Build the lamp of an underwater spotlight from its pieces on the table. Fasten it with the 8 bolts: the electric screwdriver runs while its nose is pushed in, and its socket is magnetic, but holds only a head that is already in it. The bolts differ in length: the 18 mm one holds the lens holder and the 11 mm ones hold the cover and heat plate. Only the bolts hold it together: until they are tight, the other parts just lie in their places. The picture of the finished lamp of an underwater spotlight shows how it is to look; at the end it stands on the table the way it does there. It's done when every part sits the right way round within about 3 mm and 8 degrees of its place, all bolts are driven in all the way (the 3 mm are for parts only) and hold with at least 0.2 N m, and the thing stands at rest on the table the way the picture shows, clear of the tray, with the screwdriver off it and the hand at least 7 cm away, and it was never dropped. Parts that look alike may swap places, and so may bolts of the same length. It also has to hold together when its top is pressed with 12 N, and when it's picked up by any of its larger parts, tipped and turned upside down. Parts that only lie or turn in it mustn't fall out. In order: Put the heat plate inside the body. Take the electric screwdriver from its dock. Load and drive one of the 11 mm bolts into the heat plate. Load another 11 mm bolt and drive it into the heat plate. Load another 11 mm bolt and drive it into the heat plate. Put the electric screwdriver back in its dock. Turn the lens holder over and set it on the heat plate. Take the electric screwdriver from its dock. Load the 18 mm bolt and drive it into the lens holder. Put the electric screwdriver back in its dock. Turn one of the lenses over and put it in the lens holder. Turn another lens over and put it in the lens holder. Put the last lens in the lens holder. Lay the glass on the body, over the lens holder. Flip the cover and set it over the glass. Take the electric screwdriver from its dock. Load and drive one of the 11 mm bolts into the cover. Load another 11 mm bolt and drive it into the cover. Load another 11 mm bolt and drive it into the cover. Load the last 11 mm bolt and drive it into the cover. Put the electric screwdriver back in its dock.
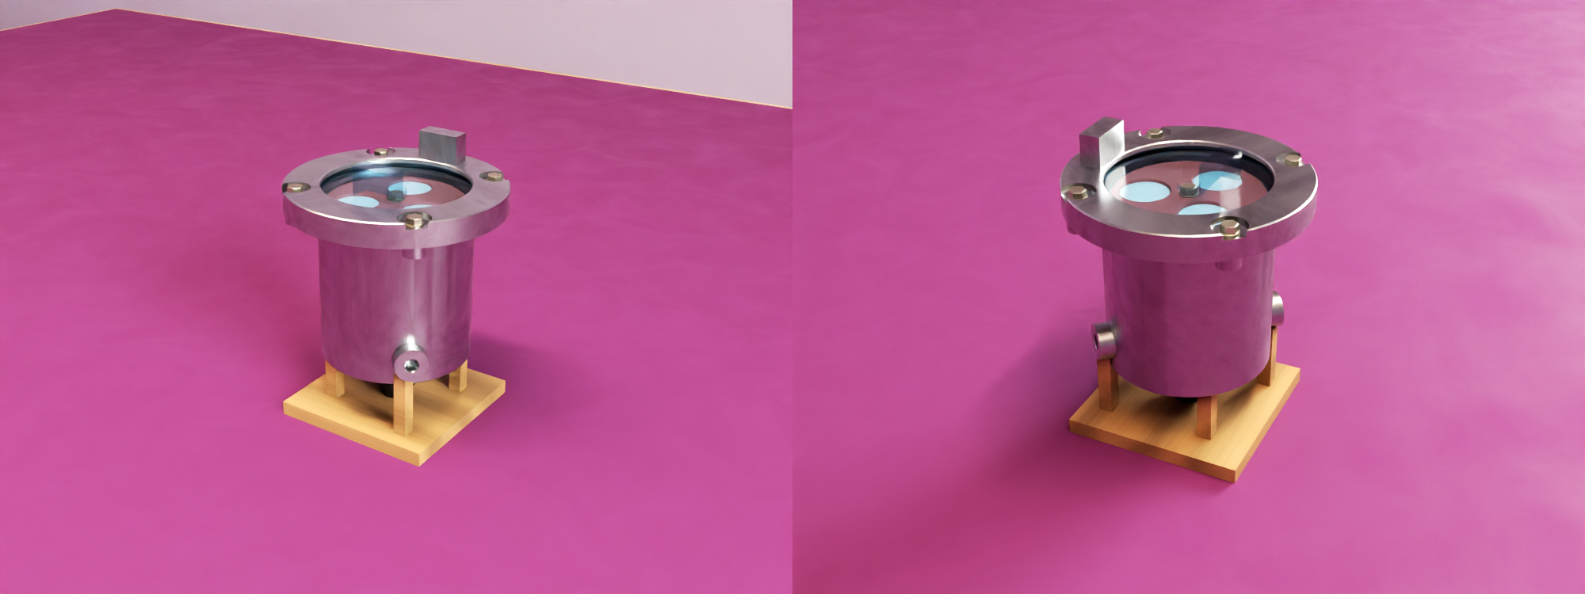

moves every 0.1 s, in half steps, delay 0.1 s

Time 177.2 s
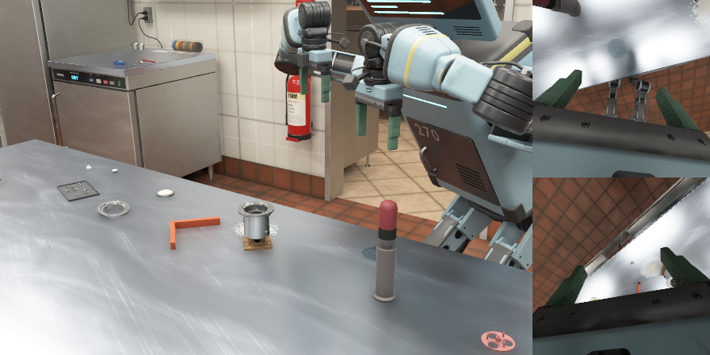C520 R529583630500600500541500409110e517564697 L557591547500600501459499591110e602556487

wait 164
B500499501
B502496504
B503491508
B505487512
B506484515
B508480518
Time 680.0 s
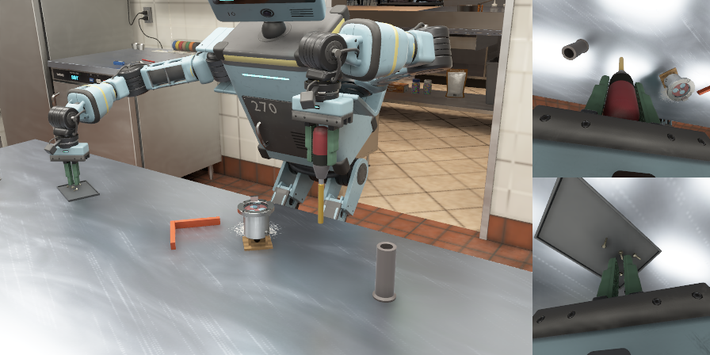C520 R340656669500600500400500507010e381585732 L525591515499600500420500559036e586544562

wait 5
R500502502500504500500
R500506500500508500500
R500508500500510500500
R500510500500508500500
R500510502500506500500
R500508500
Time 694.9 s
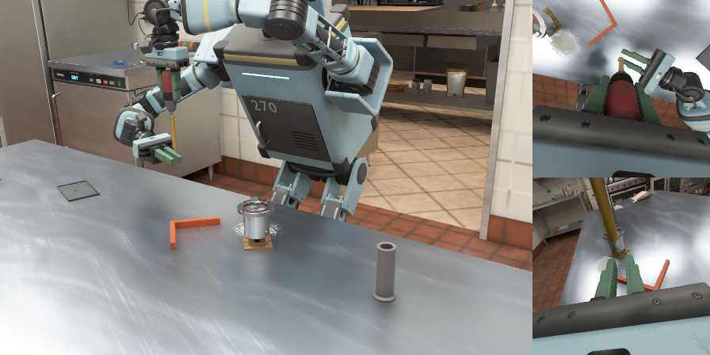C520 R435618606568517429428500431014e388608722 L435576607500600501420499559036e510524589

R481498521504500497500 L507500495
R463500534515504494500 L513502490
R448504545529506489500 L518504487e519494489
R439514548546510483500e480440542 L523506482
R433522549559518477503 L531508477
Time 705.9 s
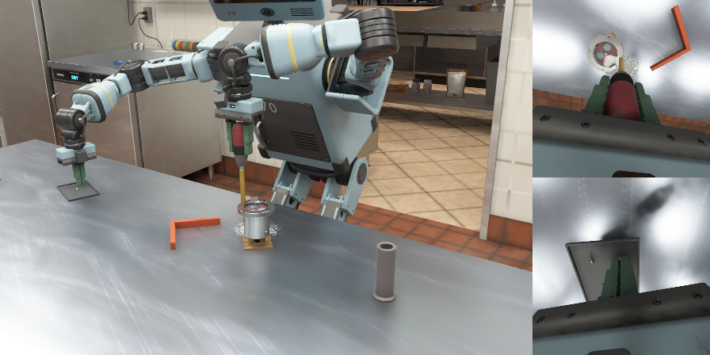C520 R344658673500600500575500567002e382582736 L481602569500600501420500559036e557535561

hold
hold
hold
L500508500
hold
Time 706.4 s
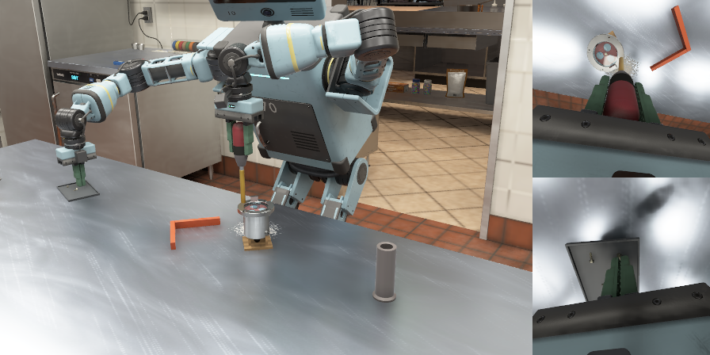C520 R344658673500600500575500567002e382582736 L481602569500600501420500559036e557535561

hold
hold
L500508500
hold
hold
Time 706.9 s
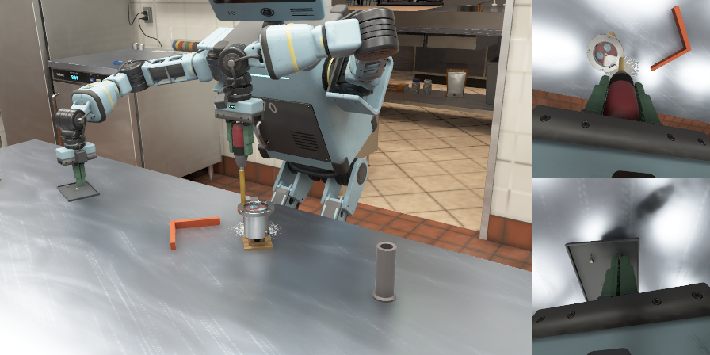C520 R344658673500600500575500567002e382582736 L481602569500600501420500559036e557535561

hold
hold
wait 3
L500506500
L500502500
L500498500
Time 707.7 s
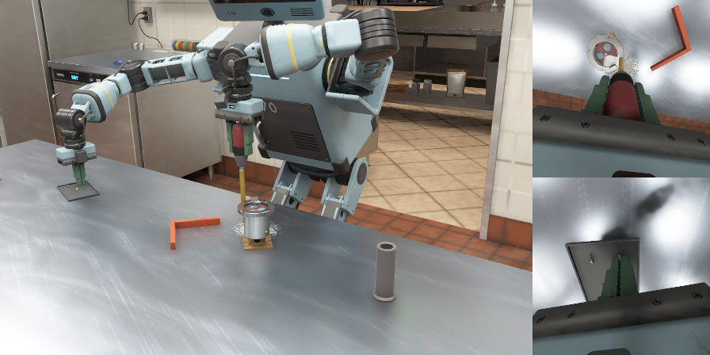C520 R344658673500600500575500567002e382582736 L481602569500600501419500559036e557535561

L500496500
L500494500
L500490500
hold
hold
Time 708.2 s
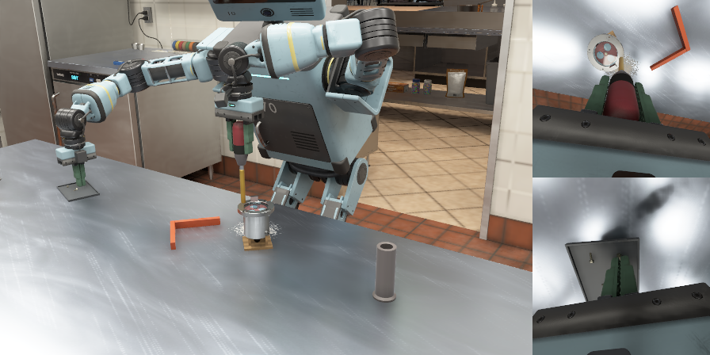C520 R344658673500600500575500567002e382582736 L481601569500600501420500559036e557535561

hold
L500498500
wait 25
R500500500
R500494500 L498494500
R502482500 L496488503
R505466495498494498500 L495478507
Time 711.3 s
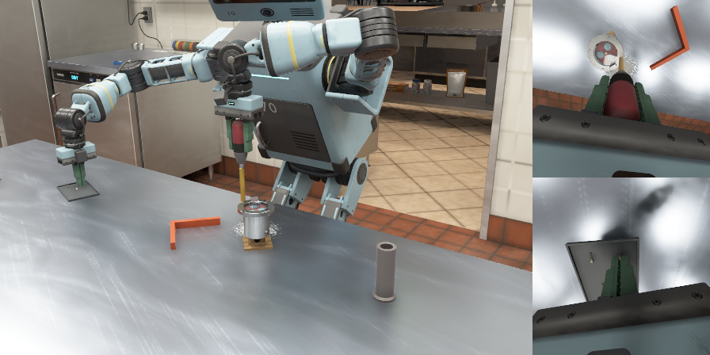C520 R344657673500600500575500567002e382581736 L481600569500600501420500559036e557534561

R516456487495484495500 L495470509
R536456474489468492500 L491462509
R557460461482450489500 L488454512
R575464448473436486500 L486448514e487490506
R586468442468428487500 L484446517
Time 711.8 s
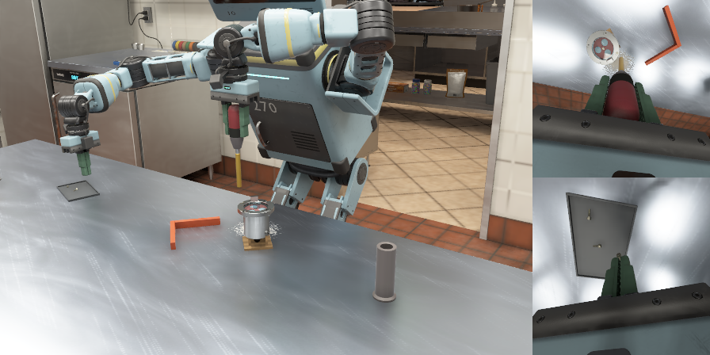C520 R354646666508599491551504586002e382579739 L479590572500600501420500559036e555531563

R588468444464426489500 L484446517
R588468444460426492500 L482448517
R588468444455428495500 L479452522
R588470444453430499500e501498504 L475458524
R587468446450432502500 L470464529
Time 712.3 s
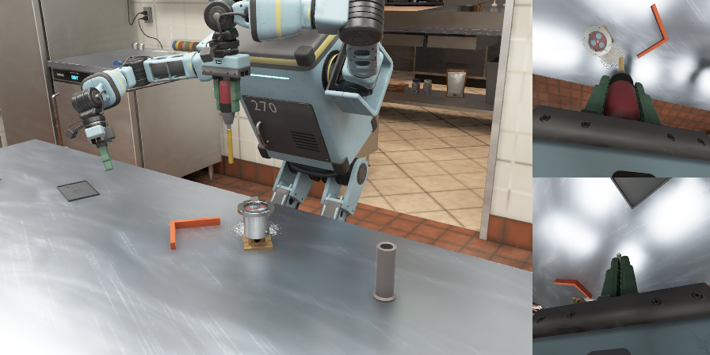C520 R378638650530590468487537592002e383579741 L474576577500600501420500559036e550527566

R584466444446436504500 L469470535
R584466444445438509500 L466474540
R586468444441440513500 L464478538e463482524
R586466444437444514500 L462482538
R586466444436448516500 L460482541e455504513
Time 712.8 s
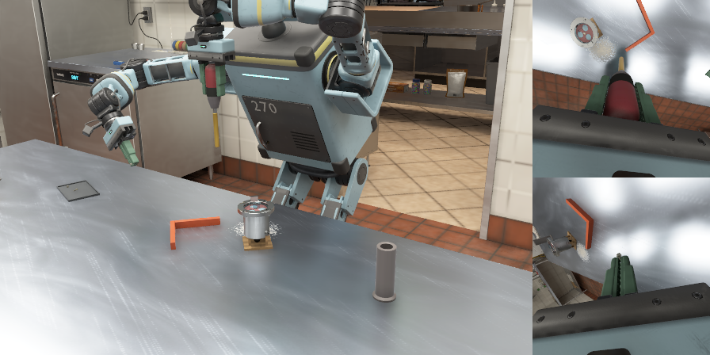C520 R402629635548571449439569539002e383581740 L464569587501600501420500559036e541522572

R585464446434452520500 L460480543500500502500
R585462446433456523500 L462482540
R585464446431460523500 L465486538
R584466444429464525500 L469492533
R584466444427468528500e505548457 L474498526
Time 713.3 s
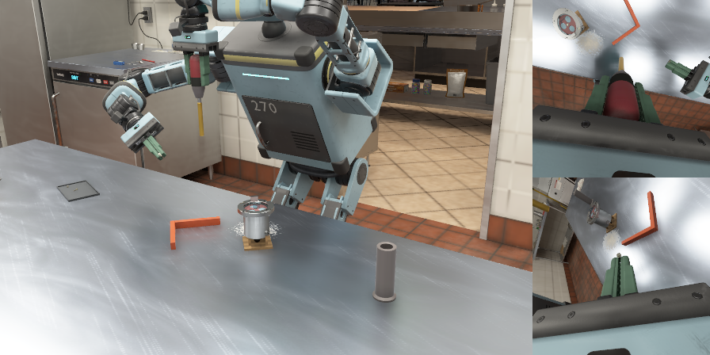C520 R425619620561545435424556467002e382589733 L454565598500600501419499559036e529521577

R583464446427472528500 L481504519
R575466448433480527500 L488508512
R566472453445486523500 L495510507
R555478461462492514500 L498512502
R542486469481496507500 L500512500
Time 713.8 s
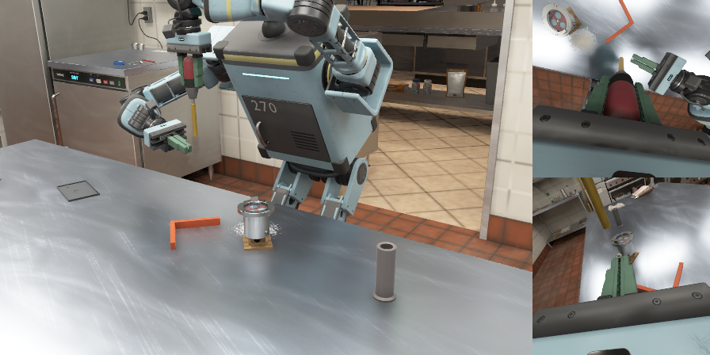C520 R445610606568519429427505432002e385604719 L450567602500600501419499559036e524522580

R525492480492498503500 L500508500
R513496490
hold
hold
hold
hold
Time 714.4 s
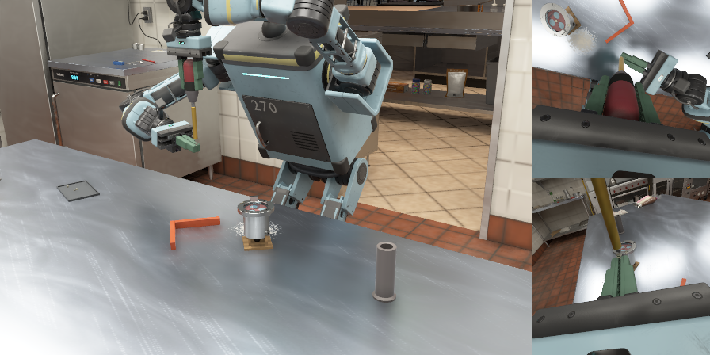C520 R450608602568517429428500431002e387606713 L450569602500600501419499559036e524523579

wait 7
L500500502
L500504502
L500508500
L500508500
L500508502
L502508502
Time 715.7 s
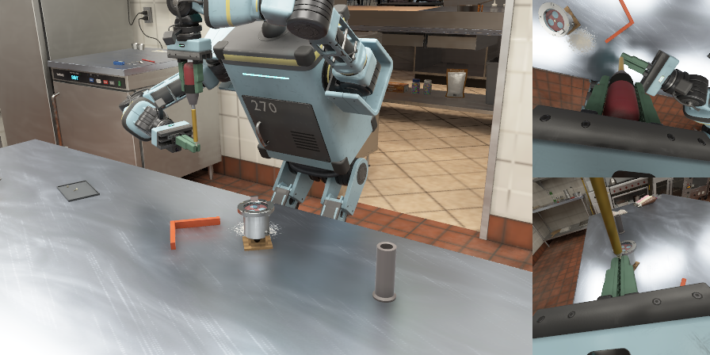C520 R450608602568517429428500431002e386606713 L450571602500600501419499559036e523523579

L502508500
L500508500
L498508500
L500510500
L500510500
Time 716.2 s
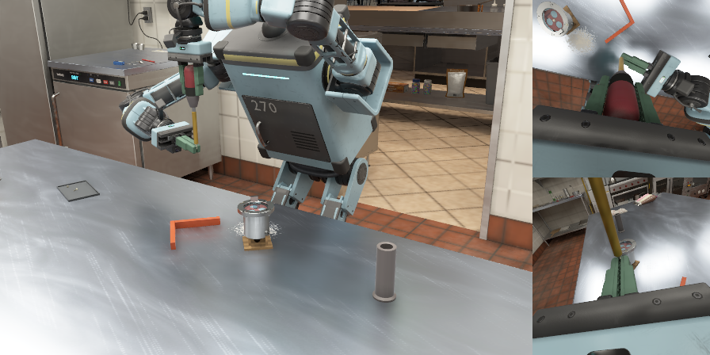C520 R450609602568518429428500431002e386606713 L450573602500600501419499559036e523524578

L502510500
hold
hold
hold
L500502500
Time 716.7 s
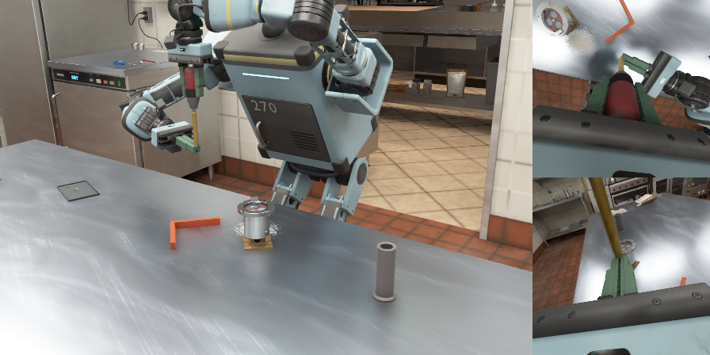C520 R450609602568517429428500431002e386606713 L450573602500600501419499559036e524524578

L500498500
L500496502e501494506
L500496502
L500496502
hold
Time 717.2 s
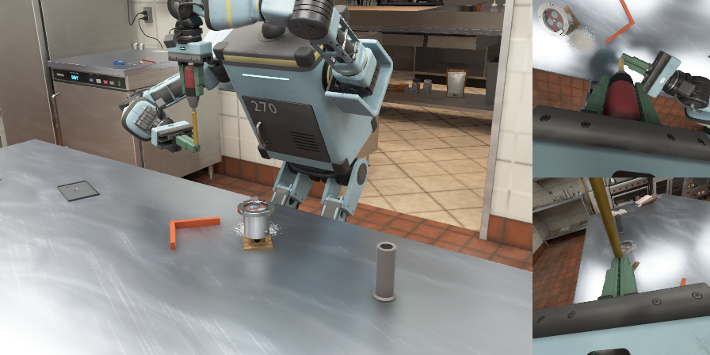C520 R450608602568517429428500431002e386606713 L450572602500600501419499559036e524523579

hold
hold
R500500500500500500515
R500502500500500500513
hold
hold
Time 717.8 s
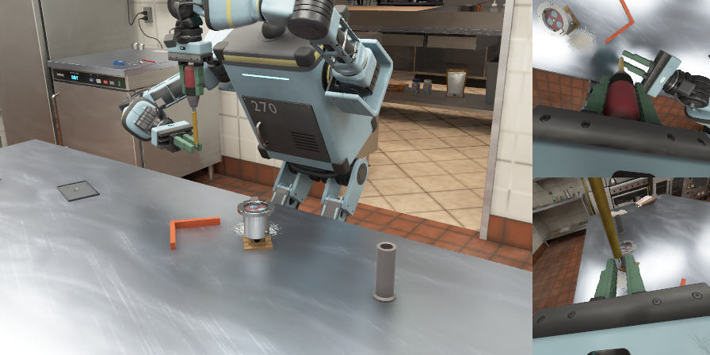C520 R450609602568517429428500431015e386606713 L450572602500600501420499559036e524523579

hold
L500494500
L500490500
L500482500
L498472500
L498472500
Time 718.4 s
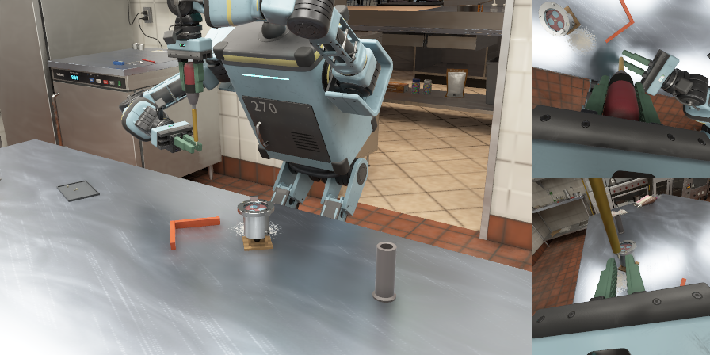C520 R450609602568517429428500431015e386607713 L450570602500600501419499559036e524523579

L500482500
L500490500
hold
hold
hold
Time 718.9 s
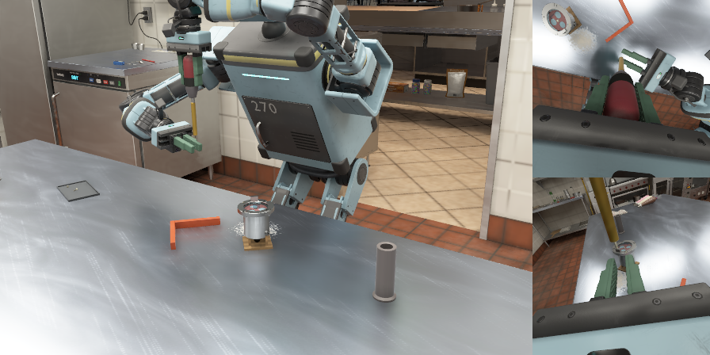C520 R450609602568517429428500431015e386607713 L450566602500600501419499559036e523522580

hold
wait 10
R498498502
R493498509 L504500497
R481498519501500504500 L509502493
R461504533500498512500 L514506486
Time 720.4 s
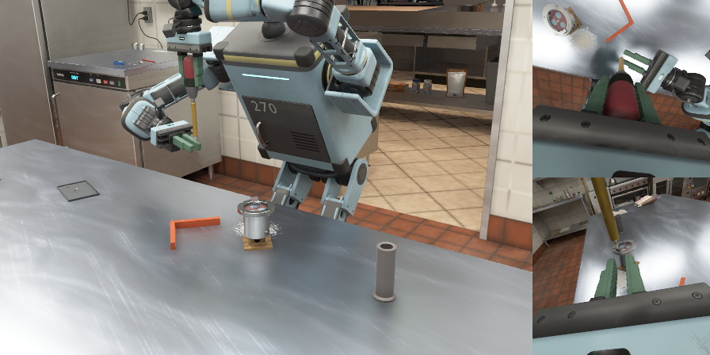C520 R449608603568517429428500431015e386606714 L451567602500600501419499559036e524522580

R442512542499496522500 L521510480
R424522546497494535500e490464554 L528514473e531502479
R416532546497490545500 L535516466
R414536544500486549500 L538518462
R414540544500482553503 L540522459
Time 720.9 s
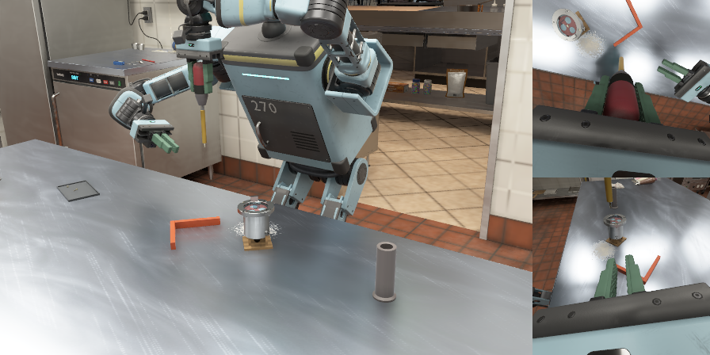C520 R430614615564536432436477427015e384599727 L458570594500600501420499559036e531523575

R412538546500478553500 L540522459
R412540548502478550497 L540522461e545510479
R412540546504476550500 L542522461
R410538545504472548500 L542520461
R410538545506470548500e497480505 L542520459
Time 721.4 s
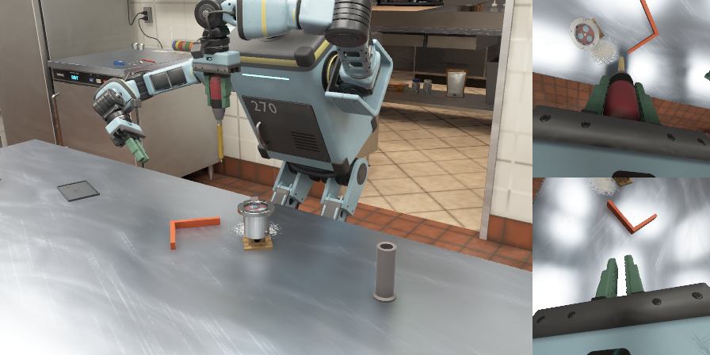C520 R406625628552565445470454416012e383592734 L469577583500600501419499559036e543527567

R410540547507470545500 L542520459500500498500
R408540547509468543500 L542520459
R408538547511464543503 L542520457
R408534545511462541500 L542520459
R406534545512462539495 L542520461e545514493
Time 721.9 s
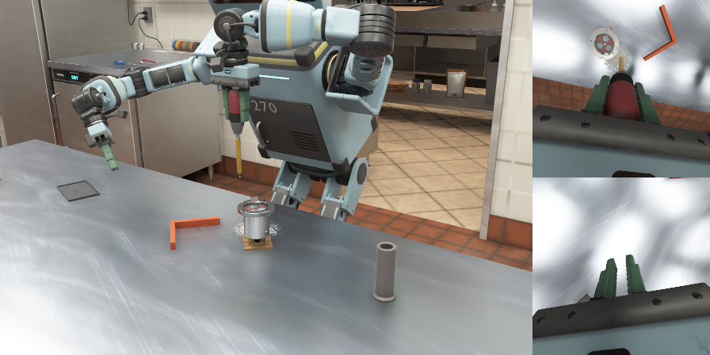C520 R380635640535587465517457411015e383588734 L481583572500600501420500559036e556533562

R404534548514462538500 L541520463
R404534548518460536500e495492483 L539518464
R406532545519460533500 L539520464
R410534543519460531500 L537522464
R421540539519464527500 L530520471
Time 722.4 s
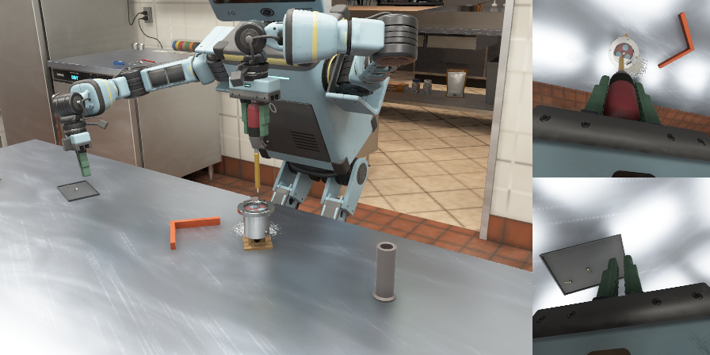C520 R354644653513598488559483421010e381587730 L492590561500600501420500559036e568538560

R436540530516470522500 L523516478
R458540519512480512500 L514514486
R477536510507490507500 L509512491
R492526501 L505508495
R498516500
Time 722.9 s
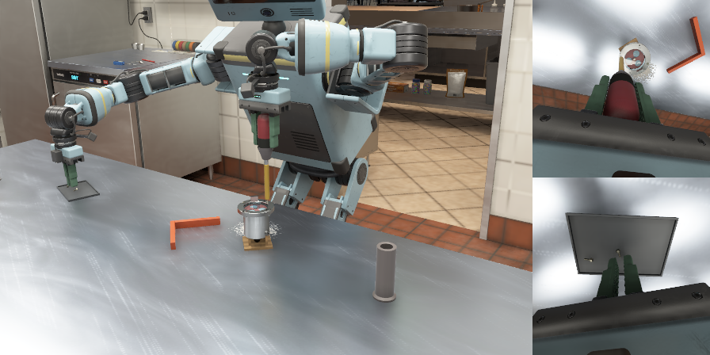C520 R342654660501600500575500434010e381589725 L497594556500600501419500559036e573542559

hold
hold
hold
hold
hold
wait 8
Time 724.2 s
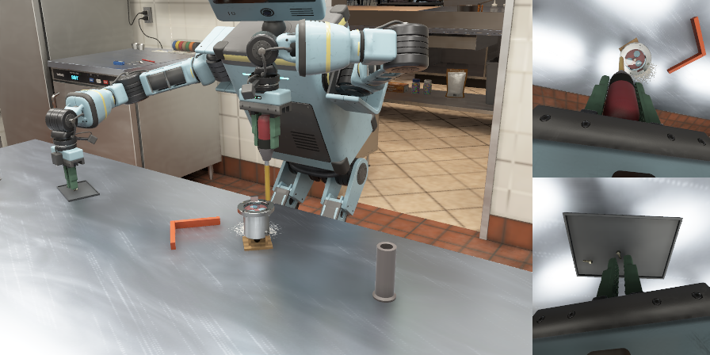C520 R342655659500600500575500434010e381590725 L497594556500600501420500559036e574542559

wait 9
R500502500500498500500 L500502502
R500508500500494500500 L500508502
R500512500500492500500 L500512500
R500514500500494500500 L500516500
R500512500500496500500 L500514500
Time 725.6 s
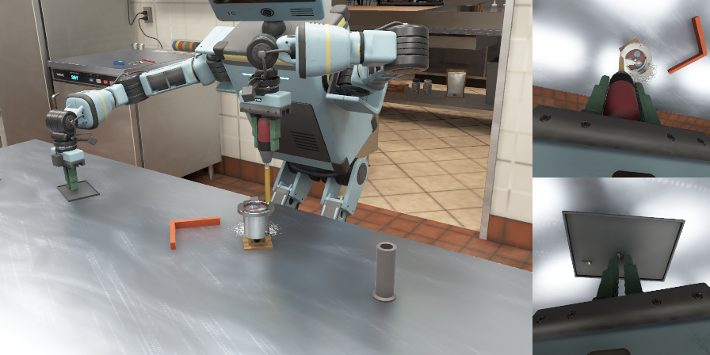C520 R342657659500600500577500437010e381591725 L497596556500600501420500559036e574543559

L500508500
R500502500 L500502500
L500502502
L500502502
L500504500
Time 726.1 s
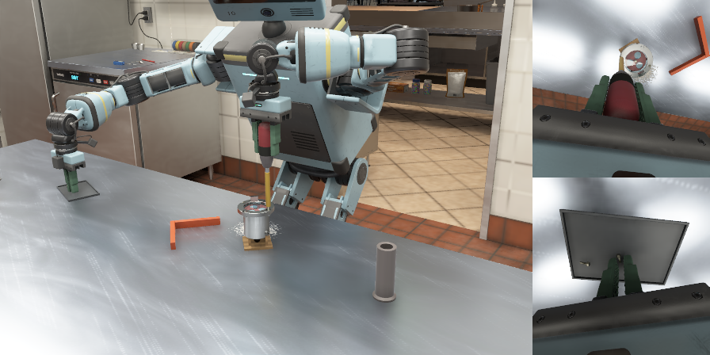C520 R342658659500600500579500438010e381591724 L497599557500600501420500559036e574544558

L500502500
hold
hold
L498498500
hold
hold
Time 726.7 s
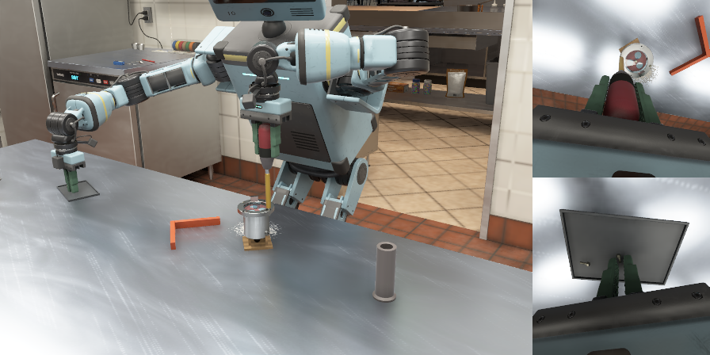C520 R342658659500600500578500438010e381591724 L497600557500600501419500559036e574545558

hold
R500502500500500500496 L500500500
L500502500
R500502500500500500495 L500504500
L500506500e500496502
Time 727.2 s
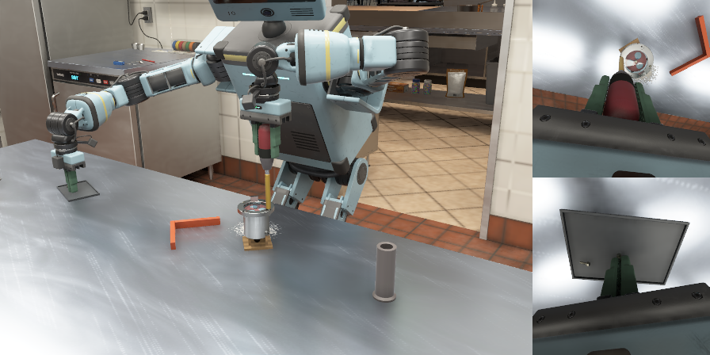C520 R342658659500600500578500438002e381591724 L497600557500600501420500559036e574545558

L500508500
L500510500
hold
L500508498
hold
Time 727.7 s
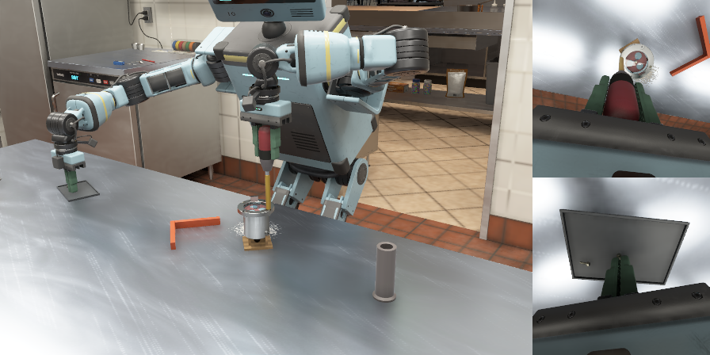C520 R342658659500600500578500438002e381591725 L497601557500600501420500559036e574544558

L500508500
hold
hold
hold
hold
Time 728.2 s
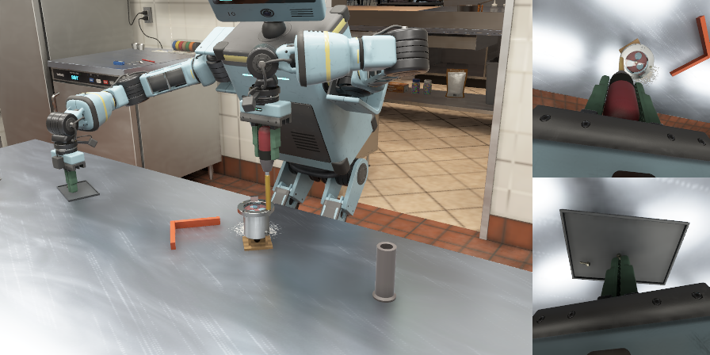C520 R342658659500600500578500438002e381591725 L497601557500600501419500559036e573544558

hold
hold
hold
L500508500
hold
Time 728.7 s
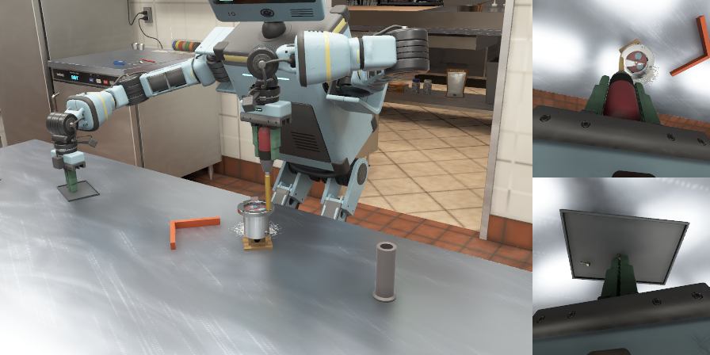C520 R342658659500600500578500438002e381591725 L497601557500600501419500559036e574544558

hold
hold
hold
hold
hold
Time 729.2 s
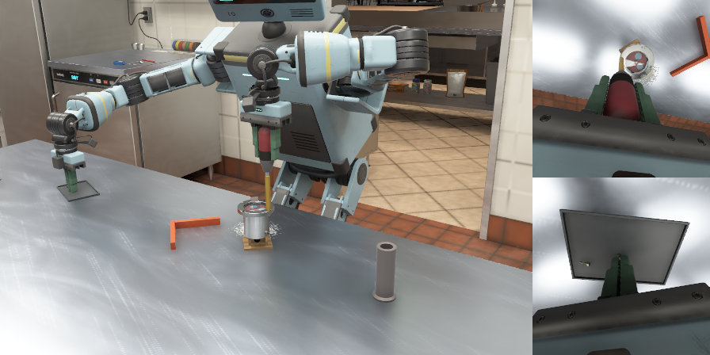C520 R342658659500600500578500438002e381591725 L497601557500600500419500559036e574545558

L500508500
hold
hold
hold
hold
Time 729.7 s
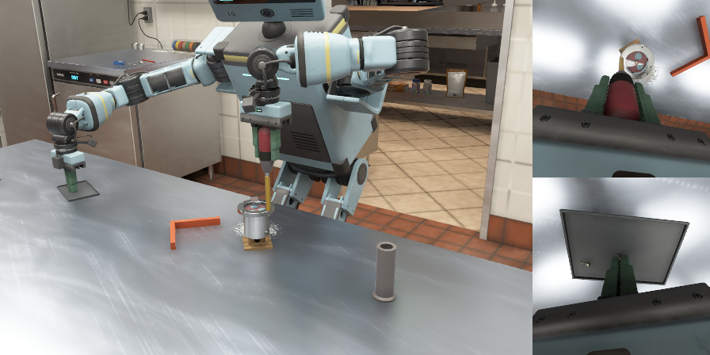C520 R342658659500600500578500438002e381591725 L497602557500600501419500559036e574545558

hold
hold
L500508498
hold
hold
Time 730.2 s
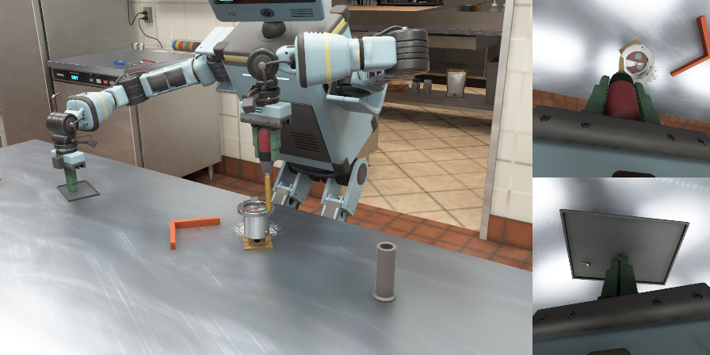C520 R342658659500600500578500438002e381591725 L497602557500600501419500559036e574545558

hold
L500508500
hold
hold
hold
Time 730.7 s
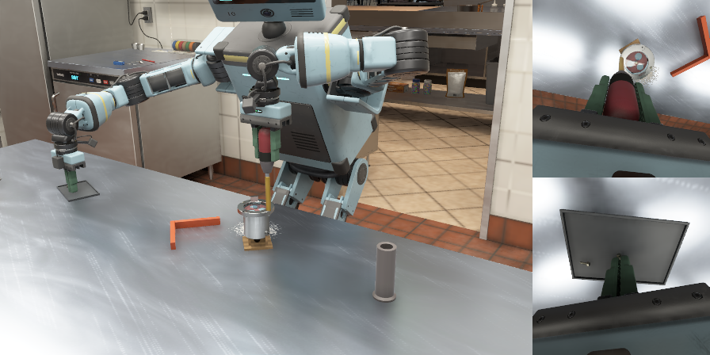C520 R342658659500600500578500438002e381591725 L497602557500600501419500559036e573545558

hold
hold
hold
hold
hold
